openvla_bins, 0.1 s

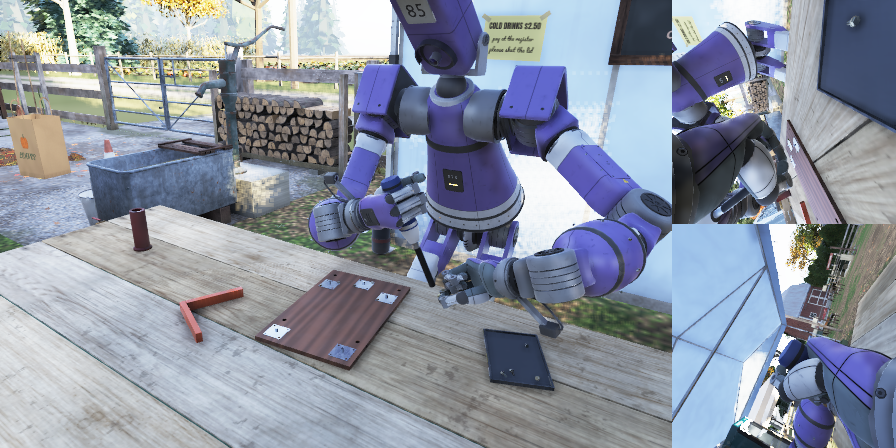R 163 -70 781, 90 -41 -11, 0 26 -97, 0, tips 35 64 103, 21 38 68, 6 37 67, -9 34 62. L 181 137 837, -87 38 31, -22 25 -94, 0, tips 18 -41 106, 20 -54 107, 6 -45 64, -10 -42 56. Base. Camera 498, 0 -94 -35

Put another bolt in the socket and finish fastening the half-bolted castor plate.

129 129 128 128 128 128 0 128 128 128 128 128 128 128 128 128 128 128 128 128 128 128 128 128 128 0 128 128 128 128 128 128 128 128 128 128 128 128 128 128 128
